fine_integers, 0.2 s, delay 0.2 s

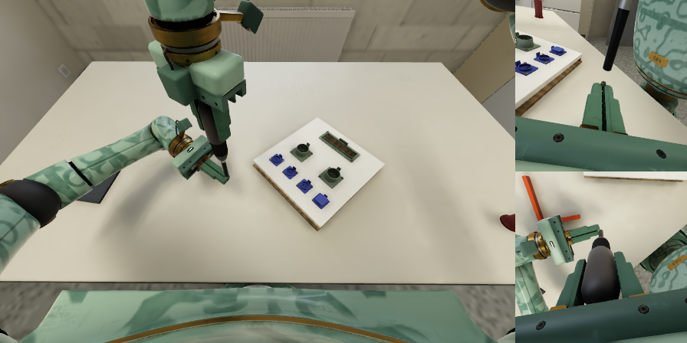R 398 73 291, 0 0 -100, -57 -82 0, 34. L 408 87 104, -56 -81 -18, -82 57 0, 2. Base. Head 0 58. Camera 170 0 517, 53 0 -85, 0 -100 0
39831,7323,29098,-29911,9449,-8,3399,40755,8715,10437,8377,-16013,6931,167,0,0,0,2,10129

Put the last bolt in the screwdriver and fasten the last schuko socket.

39897,7495,28792,-29920,9447,-16,0,40738,8744,10457,8393,-16009,6919,0,6,8,0,2,10129
